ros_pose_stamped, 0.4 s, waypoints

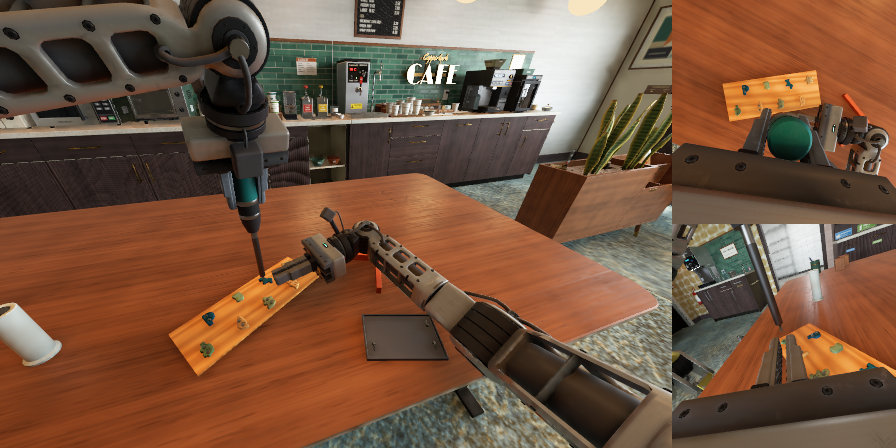R 489 31 106, -34 94 -11, 94 33 -7, 7. L 482 61 280, 38 14 -91, 34 -94 -1, 32. Base. Head -10 31. Camera 129 -16 429, 85 -15 -51, -18 -98 0
right_pose: {position: {x: 0.4889, y: 0.0306, z: 0.1055}, orientation: {x: -0.449, y: -0.594, z: -0.365, w: 0.558}}
right_gripper: {position: 0.0071}
left_pose: {position: {x: 0.4824, y: 0.0608, z: 0.2801}, orientation: {x: -0.963, y: -0.170, z: -0.205, w: 0.039}}
left_gripper: {position: 0.0323}
base: {forward: 0.0000, left: 0.0000, turn_left: 0.000}
head: {pan: -0.181, tilt: 0.533}

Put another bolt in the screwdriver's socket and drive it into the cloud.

right_pose: {position: {x: 0.4849, y: -0.0100, z: 0.1042}, orientation: {x: -0.650, y: -0.492, z: -0.177, w: 0.552}}
right_gripper: {position: 0.0171}
left_pose: {position: {x: 0.5038, y: 0.0457, z: 0.2608}, orientation: {x: -0.963, y: -0.170, z: -0.206, w: 0.039}}
left_gripper: {position: 0.0225}
base: {forward: 0.0001, left: 0.0001, turn_left: 0.000}
